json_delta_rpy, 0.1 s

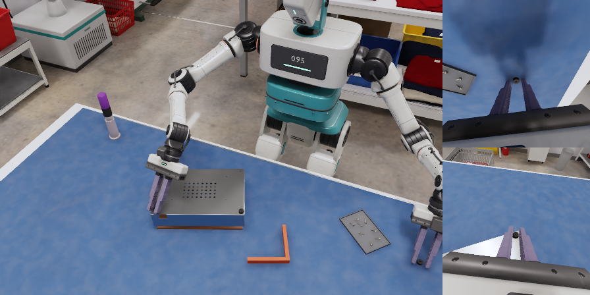R 739 -240 110, 71 1 -71, 1 -100 0, 16. L 477 560 19, 50 4 -87, -7 100 0, 27. Base. Camera 1268 360 1111, -61 -38 -70, -49 87 -5

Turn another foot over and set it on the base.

{"right": {"position": {"x": -0.1, "y": 0.1, "z": -0.3}, "grip": 0.24}, "left": {"grip": 0.10}}
